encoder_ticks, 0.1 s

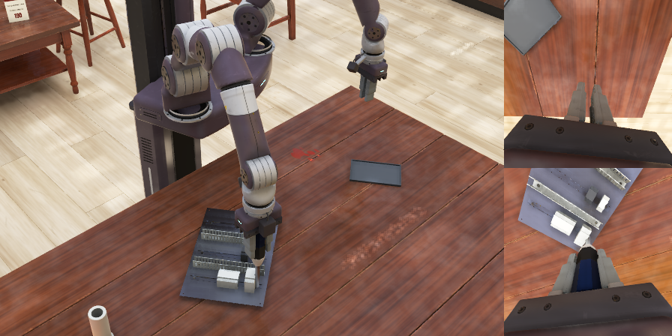R joints 38 34 22 85 0 39 -8, 408 -457 144, 1 -1 -100, 50 87 0, 33. L joints 10 26 16 110 1 28 50, 413 252 152, 0 0 -100, -87 50 -1, 13. Torso joints 700. Base. Camera 860 -1362 1218, -35 68 -64, 89 46 1
2475,2430,2302,3014,2047,2489,1961,33,2164,2346,2230,3302,2054,2364,2611,13,700,0,0,2048

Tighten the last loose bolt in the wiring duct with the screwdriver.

2475,2428,2302,3016,2049,2492,1960,0,2164,2346,2230,3301,2054,2364,2612,13,700,0,0,2048
